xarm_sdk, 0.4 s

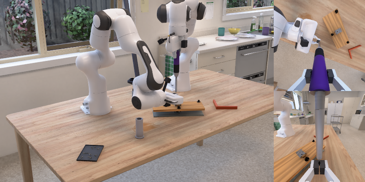R 511 -127 179, -8 99 -10, 100 8 0, 2. L 512 -117 404, -2 0 -100, -42 91 1, 30. Camera 1762 -1279 768, -77 55 -31, 59 81 -2
right.set_servo_cartesian([511.1, -126.7, 179.2, 179.7, -84.5, 95.0])
right.set_gripper_position(19)
left.set_servo_cartesian([511.6, -116.9, 403.6, 179.7, -0.9, -155.2])
left.set_gripper_position(322)

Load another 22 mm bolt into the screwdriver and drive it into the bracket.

right.set_servo_cartesian([511.2, -126.9, 179.7, 179.8, -84.6, 95.0])
right.set_gripper_position(3)
left.set_servo_cartesian([512.0, -117.7, 403.7, 179.7, -0.5, -103.8])
left.set_gripper_position(1)
